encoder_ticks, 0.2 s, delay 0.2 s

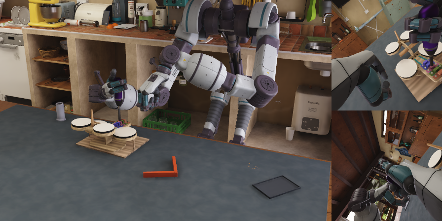R joints 55 13 10 81 114 -80 24, 758 -199 1038, -36 87 33, 93 34 11, 0, tips 90 115 98, 31 51 98, 8 42 82. L joints 87 15 -56 96 30 -90 48, 804 -87 934, 0 0 -100, -99 17 0, 0, tips 24 -44 134, 27 -72 135, 9 -54 93. Torso joints 420. Base. Camera 2140 709 1547, -82 -44 -37, -47 88 0
2672,2199,2163,2973,3351,1140,2316,0,90,115,98,31,51,98,8,42,82,3040,2223,1410,3135,2388,1020,2592,0,24,-44,134,27,-72,135,9,-54,93,420,0,0,2048

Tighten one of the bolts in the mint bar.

2672,2200,2162,2973,3350,1138,2312,0,83,118,99,31,50,94,7,44,78,3040,2223,1411,3136,2388,1020,2592,0,25,-44,133,27,-72,135,9,-54,93,420,0,0,2048
